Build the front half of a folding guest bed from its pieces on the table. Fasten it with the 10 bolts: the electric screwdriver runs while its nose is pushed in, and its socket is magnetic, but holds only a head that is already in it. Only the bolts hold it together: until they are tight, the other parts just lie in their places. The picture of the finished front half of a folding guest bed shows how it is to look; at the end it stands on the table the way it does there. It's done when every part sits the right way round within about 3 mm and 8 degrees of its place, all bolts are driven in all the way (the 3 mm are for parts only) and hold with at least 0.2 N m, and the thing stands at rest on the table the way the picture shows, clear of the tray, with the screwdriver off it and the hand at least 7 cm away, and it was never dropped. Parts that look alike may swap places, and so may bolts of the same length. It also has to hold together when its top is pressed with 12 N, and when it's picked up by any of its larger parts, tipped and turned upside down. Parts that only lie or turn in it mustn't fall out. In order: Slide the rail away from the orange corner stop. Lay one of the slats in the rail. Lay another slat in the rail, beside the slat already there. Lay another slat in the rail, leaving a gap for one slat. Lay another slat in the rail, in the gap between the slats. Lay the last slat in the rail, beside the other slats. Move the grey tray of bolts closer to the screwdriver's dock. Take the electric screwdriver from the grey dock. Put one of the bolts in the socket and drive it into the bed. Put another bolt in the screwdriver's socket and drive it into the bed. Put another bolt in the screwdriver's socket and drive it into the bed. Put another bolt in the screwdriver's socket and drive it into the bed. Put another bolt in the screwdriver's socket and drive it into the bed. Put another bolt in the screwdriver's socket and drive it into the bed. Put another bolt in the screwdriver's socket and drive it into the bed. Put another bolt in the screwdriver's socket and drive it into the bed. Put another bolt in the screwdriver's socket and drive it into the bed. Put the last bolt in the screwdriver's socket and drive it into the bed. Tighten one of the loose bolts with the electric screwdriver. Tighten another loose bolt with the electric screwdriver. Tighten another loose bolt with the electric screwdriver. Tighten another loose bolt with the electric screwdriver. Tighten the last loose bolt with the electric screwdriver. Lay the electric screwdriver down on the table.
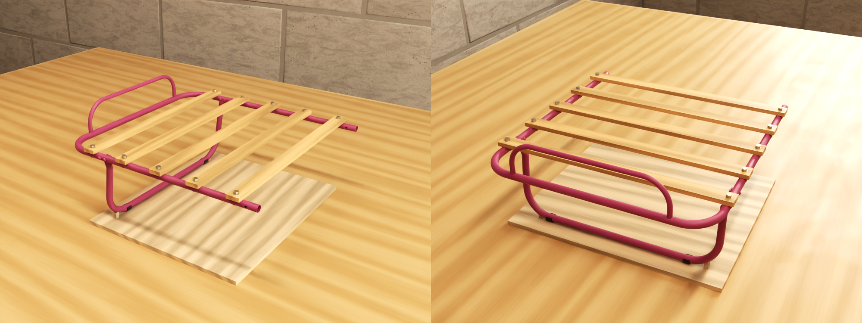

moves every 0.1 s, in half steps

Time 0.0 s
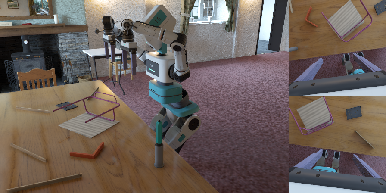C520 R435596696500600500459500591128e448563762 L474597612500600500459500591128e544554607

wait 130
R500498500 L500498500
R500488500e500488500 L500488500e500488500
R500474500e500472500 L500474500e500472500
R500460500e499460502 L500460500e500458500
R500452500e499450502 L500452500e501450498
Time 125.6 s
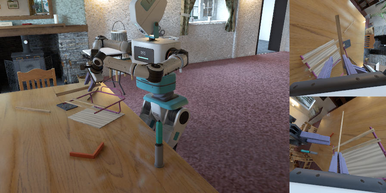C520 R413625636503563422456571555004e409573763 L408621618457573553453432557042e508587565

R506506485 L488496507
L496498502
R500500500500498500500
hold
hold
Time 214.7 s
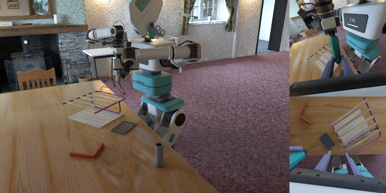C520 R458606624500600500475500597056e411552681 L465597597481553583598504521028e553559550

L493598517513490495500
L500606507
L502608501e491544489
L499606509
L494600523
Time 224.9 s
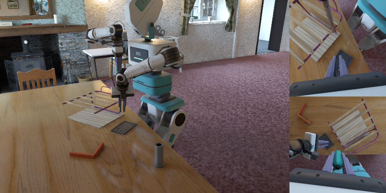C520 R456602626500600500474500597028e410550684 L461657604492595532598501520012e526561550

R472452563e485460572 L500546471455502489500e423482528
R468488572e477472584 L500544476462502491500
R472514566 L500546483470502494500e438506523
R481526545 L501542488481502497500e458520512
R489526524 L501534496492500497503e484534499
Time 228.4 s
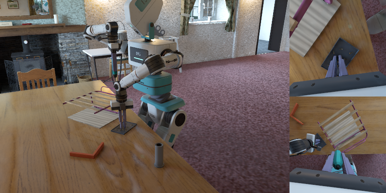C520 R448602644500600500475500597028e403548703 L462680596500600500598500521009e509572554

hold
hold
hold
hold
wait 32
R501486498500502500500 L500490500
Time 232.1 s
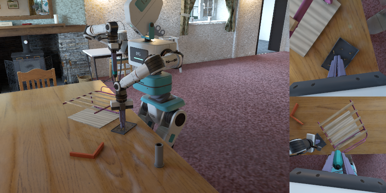C520 R448602644500600500475500597028e403548703 L462680596500600500598500521002e509572554

R501470496500504500500 L500470500
R504472469500520500500 L498458503504512505500
R509484434500542500500 L496456507512530511500
R513494410500556500500 L493466510516542516500
R516500402499562502500e546476432 L492478512518550520500
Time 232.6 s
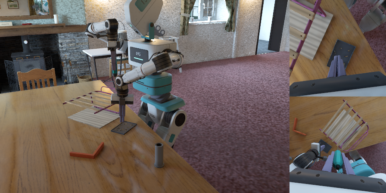C520 R450597629500600501509499600028e409543693 L460670598492599510600508497002e517569551

R511504409497558501500 L492484516518554524500
R508510421497550501500 L493486514516554526500
R504518447497534501500 L493486514514552529500
R503524478497516501500 L493486514513552531500
R501518496 L493486514511552534500
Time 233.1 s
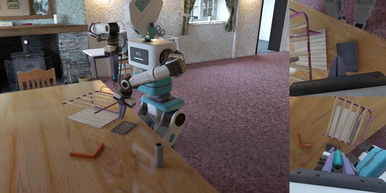C520 R452602614500600500541500591028e417542681 L458666602477592531580536452002e533574546

R500508500 L491484513510550536500
L494484513507548539500
L494484513506546541500
L493482514505546542500
L494482513503544546500
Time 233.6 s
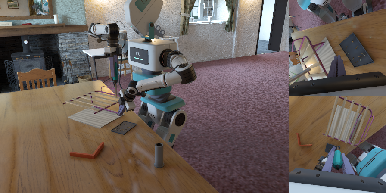C520 R452602614500600500540500591028e417543681 L456661606462578551533562429002e546582546

L494482513502542547500
L494482513499540548500
L494482513498538549500
L494480513498536552500
L494480513497534554500
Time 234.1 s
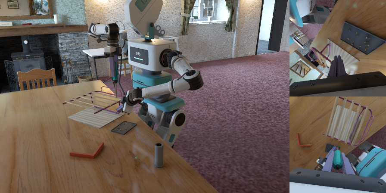C520 R452602614500600500540500591028e417543681 L454656609451558566476563427002e555591547

L494480513495530554500
L497480512493528556500
L496480509494526559500
L495480511494522559500
L495480511491518559500
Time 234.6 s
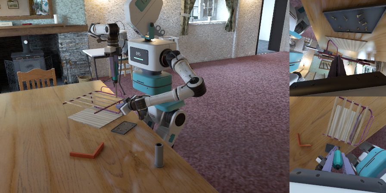C520 R452602614500600500540500591028e417543681 L452650612444533576432533435002e560601550

L496480509491516557500e506528509
L497482508492512550500
L497486508495508540500
L499492504495506528500
L501494503497502515500
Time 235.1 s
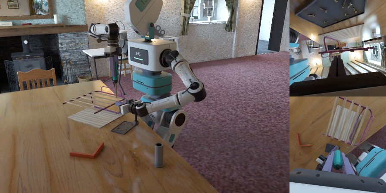C520 R452602614500600500540500591028e417543681 L452646614441516579420501440002e561608553

hold
L500500500
L500500500500502500500
hold
hold
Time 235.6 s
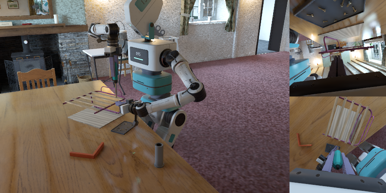C520 R452602614500600500540500591028e417543681 L452646614442516580419500441002e561608553

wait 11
R502504501
R503512499
R502516497
R502512497
R500508500
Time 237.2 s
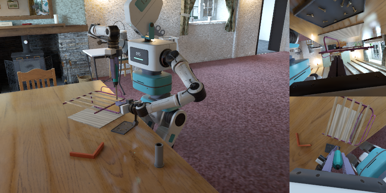C520 R452605614500600500540500591028e416544680 L452646614442516580419500441002e561608553

R498504499
R498502499
R500502500
R502502501
R500502500
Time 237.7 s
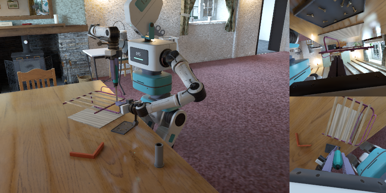C520 R452607613500600500540500591028e416545680 L452646614442516580419500441002e561608553

R500506500
R500508500
R501510503
R502512501
R502514501
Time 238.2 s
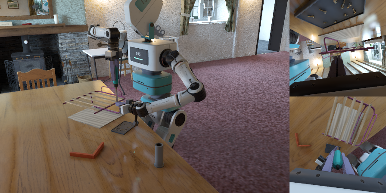C520 R452608614500600499540501591028e416545680 L452647614442517580419500441002e561608553

R500514500
hold
hold
R500502500
R499494502e504490501
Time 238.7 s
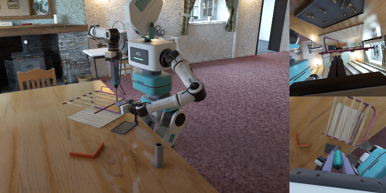C520 R452609613500600500540500592028e415546680 L452647614442516580419500441002e561608553

R501494503
hold
R500502500
hold
hold
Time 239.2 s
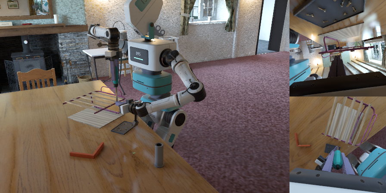C520 R452608614500600500540500591028e416544680 L452646614442516580419500441001e561608553

hold
L500500500502500501514
L500500500502500501511
hold
hold
hold
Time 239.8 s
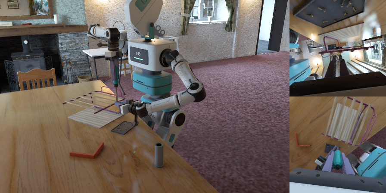C520 R452608614500600500540500591028e416545680 L452646614442515580419500441015e561608553

hold
R500494500 L502500497
R499482497 L511498483
R495472494 L519498472493500503500
R472476484 L518504476476504508500
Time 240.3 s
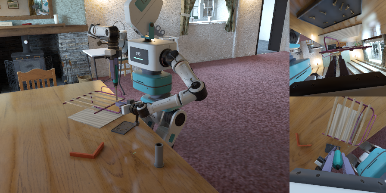C520 R452605613500600500540500592028e417544680 L454646611441516579419498441012e564606553

R447484471 L515512486461508512500
R427494465 L507518493449512514500
R422500459 L503522499447516515500
R422502459 L502522501447518515500
R429504462 L502520501447522515500
